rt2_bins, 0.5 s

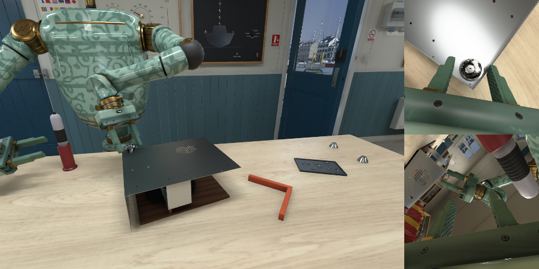R 394 -117 126, -20 97 15, -85 -25 47, 52. L 434 159 128, 38 33 -87, 65 -76 -1, 52. Base. Camera 1002 308 364, -93 13 -35, 15 99 -1

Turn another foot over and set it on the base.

0 128 128 128 128 128 128 134 124 127 142 127 129 128 149 128 128 128
